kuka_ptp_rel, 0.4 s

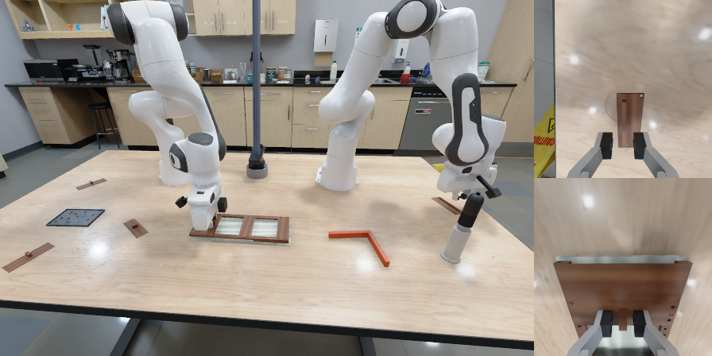R joints 24 21 10 147 -17 12 -39, 406 -99 33, 0 0 -100, -100 1 0, 22. L joints -42 18 -21 148 23 16 -67, 232 759 55, 0 0 -100, 29 -96 0, 22. Camera 1050 144 532, -88 -8 -46, -9 100 -1

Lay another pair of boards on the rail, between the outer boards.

R: PTP_REL {A1 -1.26, A2 -2.11, A3 1.39, A4 0.78, A5 1.27, A6 1.37, A7 -0.65}
R: GRIP(15.7)
L: PTP_REL {A1 -3.71, A2 4.63, A3 4.88, A4 -1.68, A5 4.43, A6 -3.12, A7 -3.28}
